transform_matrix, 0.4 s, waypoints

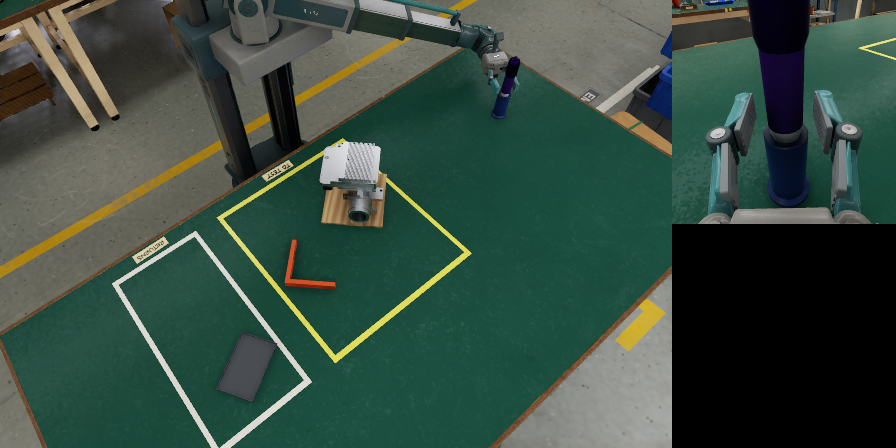R 645 500 110, 87 -49 -1, -49 -87 0, 48. Base. Camera 1282 -608 1185, -45 31 -84, 62 78 -5
matrix: 0.008 -0.494 0.869 0.645 -0.004 -0.869 -0.494 0.500 1.000 0.001 -0.009 0.110; gripper: 0.048
base: 0.000 0.000 0.000

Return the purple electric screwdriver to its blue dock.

matrix: 0.008 -0.494 0.870 0.596 -0.004 -0.870 -0.494 0.529 1.000 0.000 -0.009 0.125
